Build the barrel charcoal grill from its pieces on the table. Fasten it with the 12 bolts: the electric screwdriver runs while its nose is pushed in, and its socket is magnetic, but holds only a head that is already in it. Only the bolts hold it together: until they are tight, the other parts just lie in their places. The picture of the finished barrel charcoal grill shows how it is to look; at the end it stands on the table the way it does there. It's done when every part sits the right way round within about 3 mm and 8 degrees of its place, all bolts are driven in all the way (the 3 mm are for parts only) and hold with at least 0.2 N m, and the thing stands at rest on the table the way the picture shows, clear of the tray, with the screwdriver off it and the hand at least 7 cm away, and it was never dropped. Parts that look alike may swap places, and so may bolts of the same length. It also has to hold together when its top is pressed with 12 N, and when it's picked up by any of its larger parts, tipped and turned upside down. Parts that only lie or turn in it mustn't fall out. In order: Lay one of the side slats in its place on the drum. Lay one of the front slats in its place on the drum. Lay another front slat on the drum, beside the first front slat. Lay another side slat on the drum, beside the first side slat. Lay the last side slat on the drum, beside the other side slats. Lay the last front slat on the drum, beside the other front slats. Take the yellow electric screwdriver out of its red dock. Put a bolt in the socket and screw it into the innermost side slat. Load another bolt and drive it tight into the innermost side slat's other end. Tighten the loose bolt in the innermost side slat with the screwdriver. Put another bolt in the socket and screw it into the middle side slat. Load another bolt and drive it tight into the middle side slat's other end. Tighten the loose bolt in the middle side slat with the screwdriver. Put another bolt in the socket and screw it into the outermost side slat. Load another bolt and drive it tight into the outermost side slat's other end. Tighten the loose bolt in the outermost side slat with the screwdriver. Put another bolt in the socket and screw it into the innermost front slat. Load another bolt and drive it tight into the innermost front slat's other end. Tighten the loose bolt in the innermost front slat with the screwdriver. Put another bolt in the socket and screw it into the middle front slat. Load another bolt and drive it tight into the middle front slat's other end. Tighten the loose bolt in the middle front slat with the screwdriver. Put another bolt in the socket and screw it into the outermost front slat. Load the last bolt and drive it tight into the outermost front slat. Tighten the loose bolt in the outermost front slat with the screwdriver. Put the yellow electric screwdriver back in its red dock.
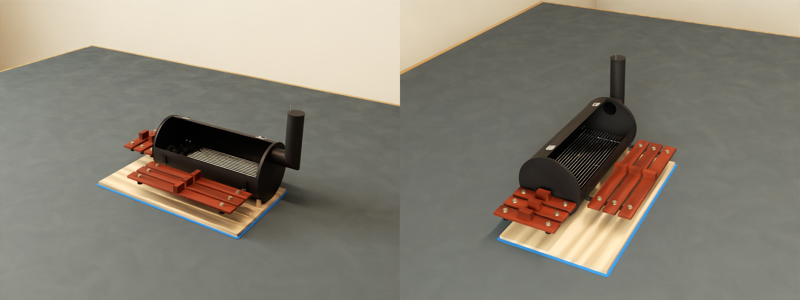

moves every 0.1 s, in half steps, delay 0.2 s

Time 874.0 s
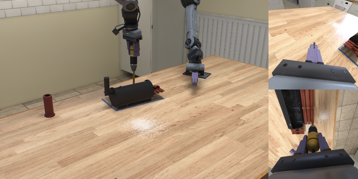C523 R500613634510599508436500577035e442507588 L577649621486543411401501517002e584555727

hold
hold
hold
hold
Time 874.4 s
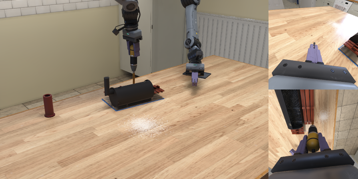C523 R500613634510599508436500577035e442507588 L577649621486543411401501517002e584555727

R498504499
hold
hold
R501506498
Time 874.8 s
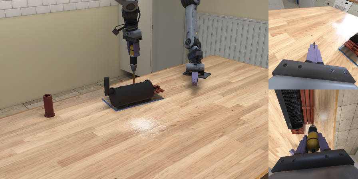C523 R500613634510599508436501577035e442507588 L577649621486543411401501517002e584555727

hold
hold
hold
hold
